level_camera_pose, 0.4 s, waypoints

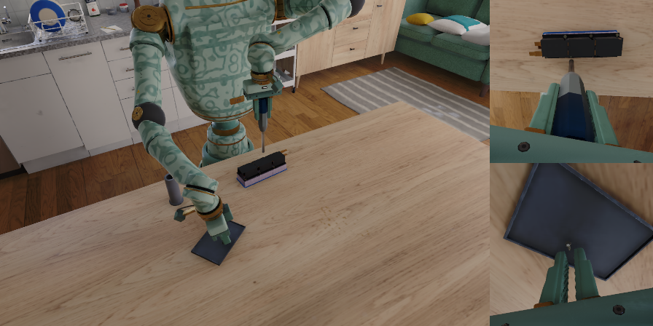R -92 729 570, 20 98 6, -28 0 96, 9. L 31 531 903, 0 100 0, -96 0 -27, 29. Base. Camera 1517, -3 63 78, 100 5 0
R477682393520598506472500596009 L508633476500600500404500473029 B500500500

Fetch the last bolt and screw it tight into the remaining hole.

R477685393520598506472500596010 L508633476500600500404500473000
